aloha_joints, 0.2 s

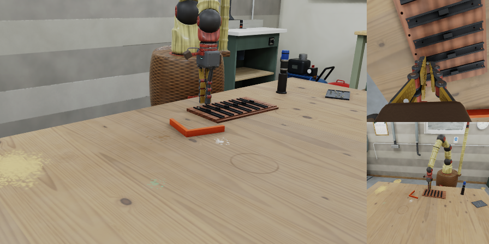R joints 2 15 32 107 0 26 -106, 504 -18 44, 1 0 -100, 97 23 0, 7. Torso joints 165. Base. Camera 1772 -334 389, -93 17 -32, 17 98 2
[0.036, 0.259, 0.560, 1.861, -0.008, 0.458, -1.843, 0.05, 0.165, 0.000, 0.000, 0.000]

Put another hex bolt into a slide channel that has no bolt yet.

[0.036, 0.268, 0.564, 1.856, -0.004, 0.452, -1.846, 0.05, 0.165, 0.000, 0.000, 0.000]
